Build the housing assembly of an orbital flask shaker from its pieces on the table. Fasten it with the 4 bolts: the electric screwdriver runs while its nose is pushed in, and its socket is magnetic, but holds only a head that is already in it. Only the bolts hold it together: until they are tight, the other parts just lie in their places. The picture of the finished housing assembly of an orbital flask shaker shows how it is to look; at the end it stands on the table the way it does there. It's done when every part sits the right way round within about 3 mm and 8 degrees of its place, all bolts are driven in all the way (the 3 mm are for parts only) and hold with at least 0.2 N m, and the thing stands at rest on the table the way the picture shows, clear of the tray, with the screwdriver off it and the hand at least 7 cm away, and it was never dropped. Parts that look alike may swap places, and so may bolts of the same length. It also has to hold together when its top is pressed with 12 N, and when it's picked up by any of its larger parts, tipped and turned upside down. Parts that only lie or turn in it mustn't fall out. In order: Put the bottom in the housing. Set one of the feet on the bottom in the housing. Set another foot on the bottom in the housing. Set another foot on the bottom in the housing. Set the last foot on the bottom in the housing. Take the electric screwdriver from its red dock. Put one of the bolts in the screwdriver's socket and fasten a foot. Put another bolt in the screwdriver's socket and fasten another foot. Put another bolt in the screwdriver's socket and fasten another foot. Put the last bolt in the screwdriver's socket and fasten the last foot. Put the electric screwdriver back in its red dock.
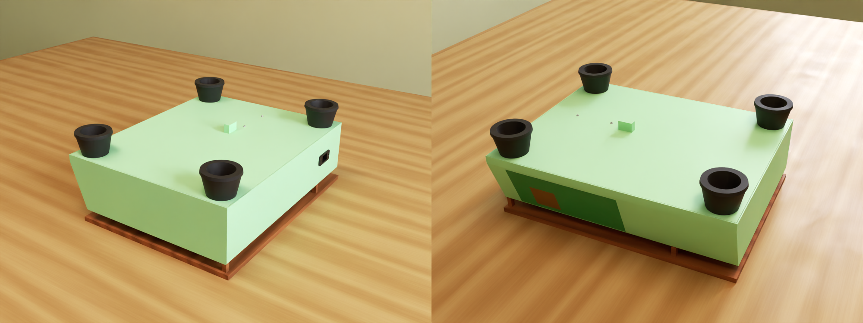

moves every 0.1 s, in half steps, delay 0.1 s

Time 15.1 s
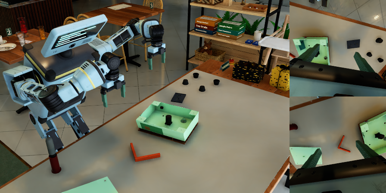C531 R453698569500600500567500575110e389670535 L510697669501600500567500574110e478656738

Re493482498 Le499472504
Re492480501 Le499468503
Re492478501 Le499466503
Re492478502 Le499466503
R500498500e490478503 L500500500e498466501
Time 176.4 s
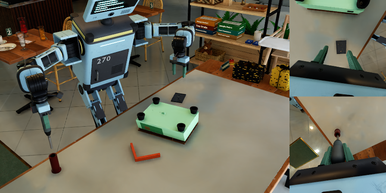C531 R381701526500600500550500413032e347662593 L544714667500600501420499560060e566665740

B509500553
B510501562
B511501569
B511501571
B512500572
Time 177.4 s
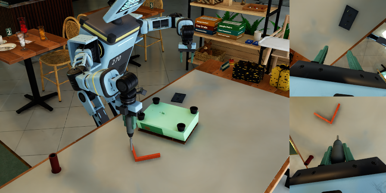C531 R482701520500600500584500446032e423662565 L562714721499600500401499516060e547665797

B502500515
hold
hold
hold
hold
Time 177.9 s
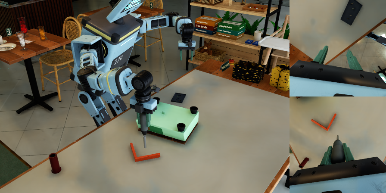C531 R489700522500600500586500449032e427662564 L562714725499600501401499512060e545665800

hold
hold
hold
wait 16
L500500500500500500460
L495506491500504500460
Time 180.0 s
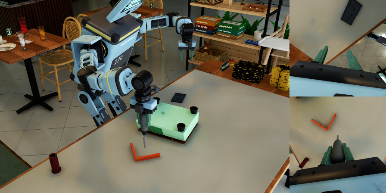C531 R490701522500600500586500449032e427662564 L562714725499600501401499512060e545665800

L487518475500508500460
L476532453500514500463
L466542433500518500500
L460552423500522500500
L462558422500524500500
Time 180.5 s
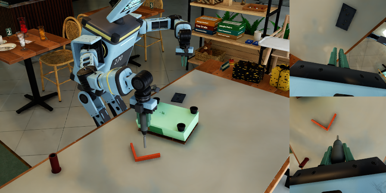C531 R490701522500600500586500449032e427662564 L555723711499600501404499526008e550669788

L466560427500522500500
L466560429499522498500e515526430
L473550444497518499500
L479536461498512501500
L489522478500508500500
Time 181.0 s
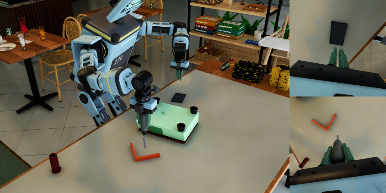C531 R490701521500600500586500449032e427662564 L547737695500600501409499542008e554675773

L496508493
hold
hold
hold
hold
hold
L500500500
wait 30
L500504500502508499500
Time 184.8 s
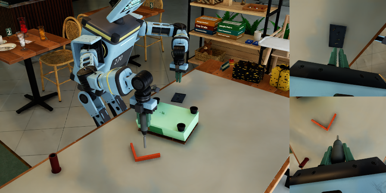C531 R490701522500600500586500449032e427662564 L546739693500600501411499545008e554677770

L501508502503518497500
L499514503506530494500
L499520504508542493500
L503524501510550491500
L504526501510554491500
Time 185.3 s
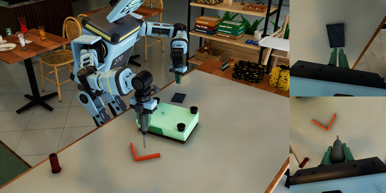C531 R490701522500600500586500449032e427662564 L547743694505600506426500567008e554678767

L504526501509556489500
L504524501508554487500
L504524499506554487500e501494489
L506524498504554486500
L506526498504554486500
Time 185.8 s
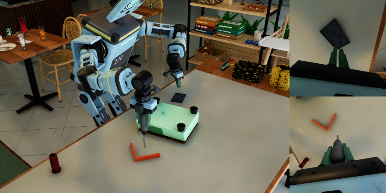C531 R490700522500600500586500449032e427662564 L548749694520598507469500595008e554678763

L504526499502554487500
L503526497500550487500
L503532497500546487500
L503534497499532492500
L503532497499514496500
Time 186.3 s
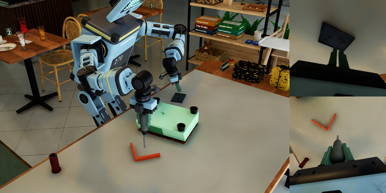C531 R490701522500600500586500449032e427661564 L549758693533594495516499599008e554679764

L502522499499504498500
hold
hold
hold
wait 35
L498500501500498500500
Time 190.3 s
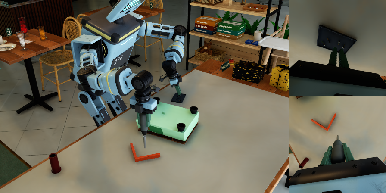C531 R490701522500600500586500449032e427661564 L549761693534594494520499598008e553681764

L497504499500496500500
L497510499
L500512500500498500500
L500512500
L500512500500498500500
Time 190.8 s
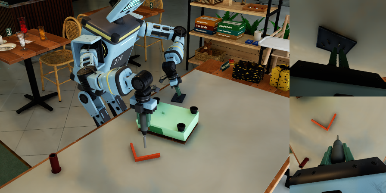C531 R490701522500600500586500449032e427661564 L549763692534594495517499598008e553682764

L498510501
L499508503
L501508502
L501506502
L498504501
